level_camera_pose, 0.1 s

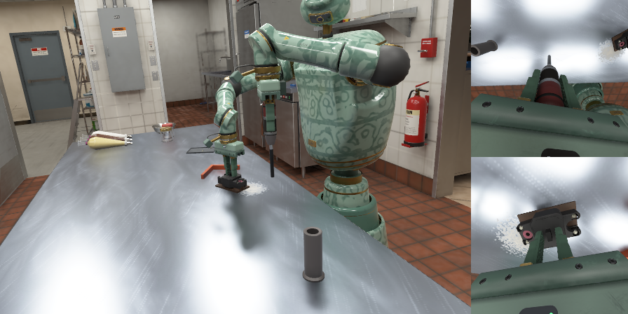R -49 423 1226, 1 100 1, -71 0 70, 22. L 76 188 909, -1 100 0, -3 0 100, 34. Base. Camera 480, -2 28 96, 100 8 0
R488606556501600501429500570022 L519547477499600500497500600034 B500500500

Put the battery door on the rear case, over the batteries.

R488605556 L518547482499600500489500599024
